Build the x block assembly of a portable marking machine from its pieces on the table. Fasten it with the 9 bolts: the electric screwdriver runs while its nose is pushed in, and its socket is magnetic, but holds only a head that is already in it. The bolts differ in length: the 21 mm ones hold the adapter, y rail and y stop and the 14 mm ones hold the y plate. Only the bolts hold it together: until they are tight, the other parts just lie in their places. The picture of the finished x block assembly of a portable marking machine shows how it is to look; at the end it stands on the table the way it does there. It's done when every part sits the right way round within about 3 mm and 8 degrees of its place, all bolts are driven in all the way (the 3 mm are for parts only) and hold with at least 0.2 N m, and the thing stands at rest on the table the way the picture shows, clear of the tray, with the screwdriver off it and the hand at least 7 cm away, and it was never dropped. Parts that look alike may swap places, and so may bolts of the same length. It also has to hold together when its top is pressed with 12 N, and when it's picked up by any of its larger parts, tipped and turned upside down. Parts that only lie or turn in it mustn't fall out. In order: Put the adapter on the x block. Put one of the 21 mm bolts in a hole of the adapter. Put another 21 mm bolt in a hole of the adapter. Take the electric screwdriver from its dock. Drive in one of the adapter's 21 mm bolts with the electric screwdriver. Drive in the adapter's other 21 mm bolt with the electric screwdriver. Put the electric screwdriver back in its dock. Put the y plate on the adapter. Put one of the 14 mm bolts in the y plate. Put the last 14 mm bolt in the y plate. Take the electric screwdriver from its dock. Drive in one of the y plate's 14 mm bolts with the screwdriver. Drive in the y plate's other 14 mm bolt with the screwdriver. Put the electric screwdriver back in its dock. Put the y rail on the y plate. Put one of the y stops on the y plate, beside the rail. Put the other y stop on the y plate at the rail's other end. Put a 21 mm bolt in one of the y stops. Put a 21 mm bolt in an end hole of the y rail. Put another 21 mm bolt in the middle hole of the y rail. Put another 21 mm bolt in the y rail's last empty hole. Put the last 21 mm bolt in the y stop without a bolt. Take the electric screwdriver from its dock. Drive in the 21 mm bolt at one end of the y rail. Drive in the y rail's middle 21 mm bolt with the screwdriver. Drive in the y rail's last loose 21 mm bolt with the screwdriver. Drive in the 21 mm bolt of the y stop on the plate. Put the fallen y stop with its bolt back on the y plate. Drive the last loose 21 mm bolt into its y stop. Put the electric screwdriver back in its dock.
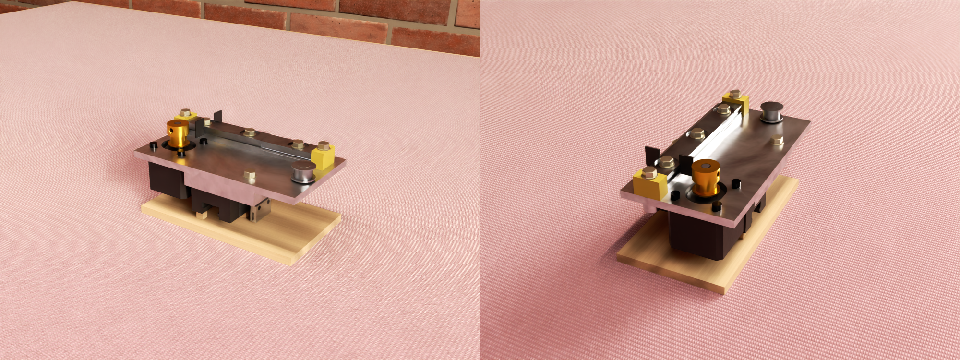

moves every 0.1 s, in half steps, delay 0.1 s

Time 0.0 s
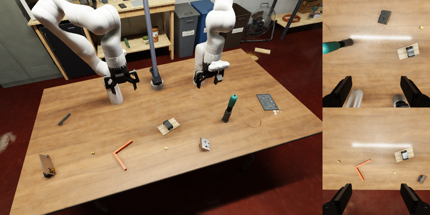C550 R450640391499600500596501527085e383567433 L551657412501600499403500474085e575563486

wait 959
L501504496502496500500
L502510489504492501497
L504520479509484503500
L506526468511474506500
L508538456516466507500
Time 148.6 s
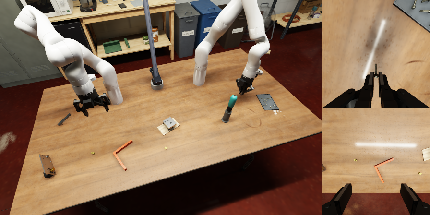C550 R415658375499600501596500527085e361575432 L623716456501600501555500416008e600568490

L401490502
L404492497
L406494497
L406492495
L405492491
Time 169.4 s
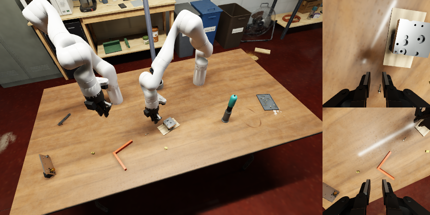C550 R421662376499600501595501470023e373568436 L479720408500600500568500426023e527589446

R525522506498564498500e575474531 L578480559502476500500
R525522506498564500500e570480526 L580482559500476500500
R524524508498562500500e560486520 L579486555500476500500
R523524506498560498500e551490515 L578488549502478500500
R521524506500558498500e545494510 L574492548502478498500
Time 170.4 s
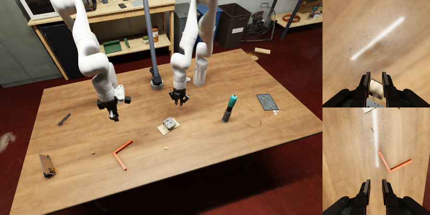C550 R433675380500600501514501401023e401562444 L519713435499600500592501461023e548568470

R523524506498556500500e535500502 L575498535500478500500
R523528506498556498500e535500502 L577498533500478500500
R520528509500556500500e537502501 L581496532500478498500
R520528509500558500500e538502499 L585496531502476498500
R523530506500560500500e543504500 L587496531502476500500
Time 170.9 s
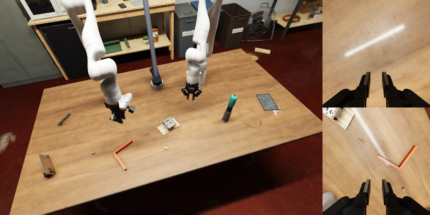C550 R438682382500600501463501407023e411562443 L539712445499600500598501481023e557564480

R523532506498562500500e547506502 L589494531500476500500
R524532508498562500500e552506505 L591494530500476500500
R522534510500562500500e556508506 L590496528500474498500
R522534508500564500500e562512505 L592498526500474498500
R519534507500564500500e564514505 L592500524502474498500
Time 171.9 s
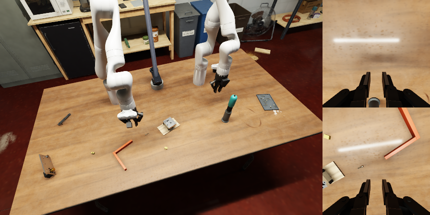C550 R451700386500600501400500495023e438568443 L586711458499600500597501526023e571561492

R526540508500564500500 L599506511502474498500
R524542508500564500500e555526498 L597508509500474500500
R524546510500562500500 L597510507500474500500
R526548508498562500500 L599508507502474498500
R525548504498558500500 L600506504502476498500
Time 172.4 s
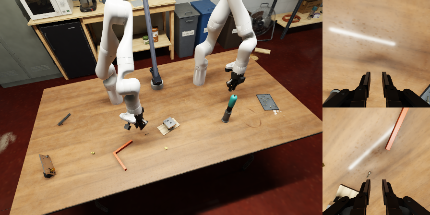C550 R457711388500600501414500551023e452574442 L612712461499600500588501547023e582564486

R521548502500548498500 L600504500500476500500
R514546501500538498500 L597506499500476500500
R508540501500526500500 L595508497500476498500
R504534499500516500500 L593510496500476498500
R502524500 L594510491500476500500
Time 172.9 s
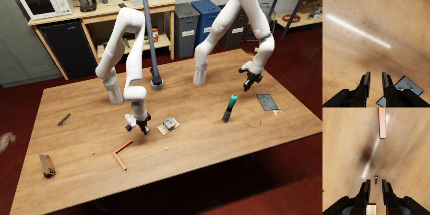C550 R462723389499600500441499581023e463583439 L638714462499600500575500566023e597569480

R500516500 L596508489500476500500e553536466
R500506500 L597512485500476500500
L594518481500478500500
L592520481500478500500
L590516480500478498500
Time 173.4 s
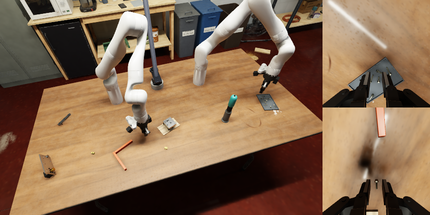C550 R462727389500600500444500583023e465585436 L663717459499600501559500581022e612579472

L576520480500482498500
L556526486500488500500
L535530492500492500500
L519528494498496498500
L505522495
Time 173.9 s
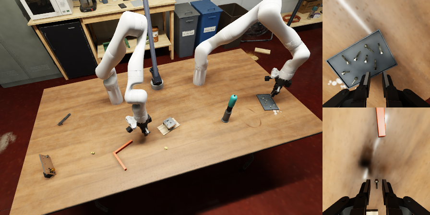C550 R462727389500600500444500583023e465585436 L681723455498600501547500588023e624590466

L500514498
L498508498
hold
hold
hold
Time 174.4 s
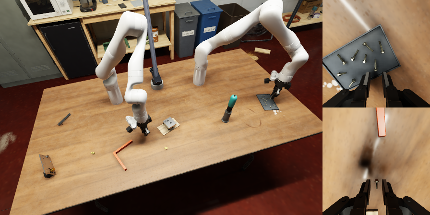C550 R462727389500600500444500583023e465585436 L681727455499600500546501589023e626592466

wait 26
R500500500500500500496
R502504500
R502508500
R502512500
R502514500
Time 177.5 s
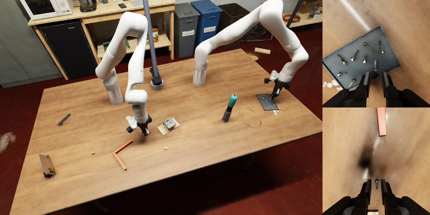C550 R462728389500600500444500583019e465585436 L681727455499600500546501589023e625592466

R500514500500498500500
R500514500
R498512500
R498510500
R498506500
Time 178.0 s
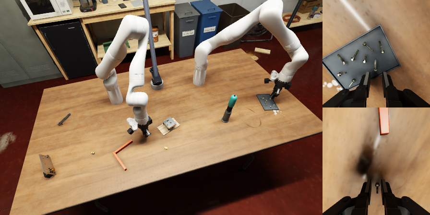C550 R463731389500600500443500582019e466587433 L681727455499600500546501589023e625592466

R500504502
hold
R502502500
R502500500500500500482
hold
hold
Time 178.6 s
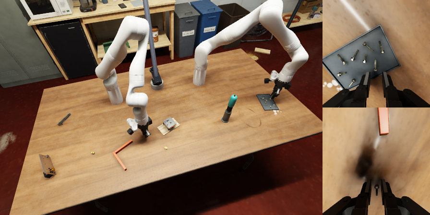C550 R462732389500600500443500582019e467588433 L681727455499600500546501589023e625592466

hold
R500502500
hold
hold
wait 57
R498498500
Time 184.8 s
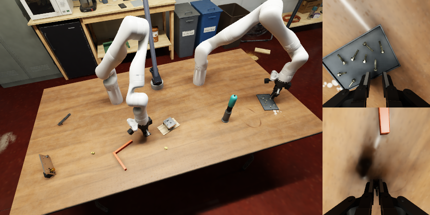C550 R463732389500600500443500582008e467588433 L681727455499600500546501589023e625592466

R498492500
R502484500500498498500
R504474499500494500500
R504470501500486500500
R508468501500474500500
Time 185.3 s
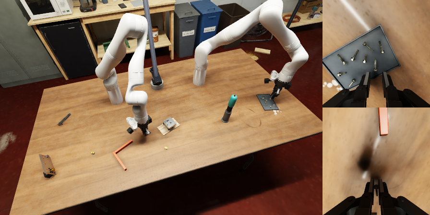C550 R463728389500600500441500580008e465586434 L681727455499600500546501589023e625592466

R509472504500462500500
R513476506500450500500e484482515
R513482506500442500500
R515486505500438500500
R515488505500438500500
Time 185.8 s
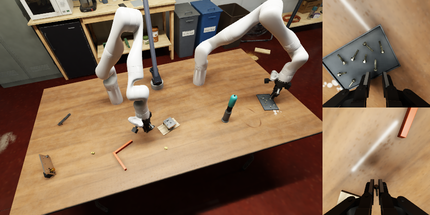C550 R465722390500600500413500549008e460581438 L681727455499600500546501589023e625592466

R516490507500436500500
R516488507500436500500
R516488507500438500500
R516488507500438500500
R518488507500438500500
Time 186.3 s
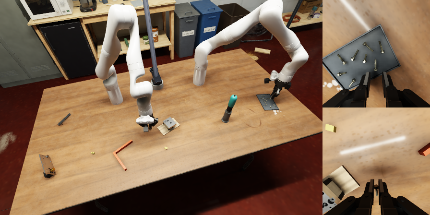C550 R469719393500600500400500492008e455577438 L681727455499600500546501589023e625592466

R519490507500436500500
R517490505500436500500
R515490505500438500500
R516488507500438498500
R516490507500438498500e485494497
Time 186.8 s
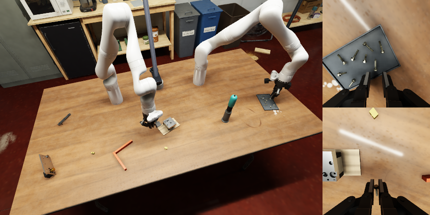C550 R474716394500600500421500438008e450575437 L681727455499600500546501589023e625592466

R516492507500436498500
R518494507499438494500e471492485
R516494507498440490500e446488469
R516494507497444484500e429488458
R515494505496450478500e418490452
